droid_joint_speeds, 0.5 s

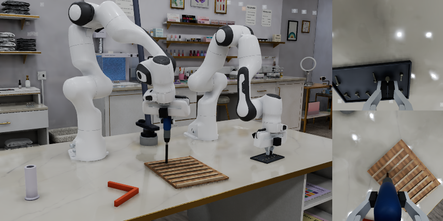R joints 20 -13 9 152 29 49 -123, 382 -132 213, -24 27 -93, 76 65 -1, 35. L joints 2 24 -5 145 10 12 -11, 505 393 23, 0 0 -100, -1 100 0, 2. Camera 1574 -922 509, -82 54 -17, 55 84 1

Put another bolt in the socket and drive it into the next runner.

[0.00, 0.00, 0.00, 0.00, 0.00, 0.00, 0.00, 1.00, 0.31, -0.16, 0.00, -0.11, 0.02, 0.38, 0.47, 0.96]
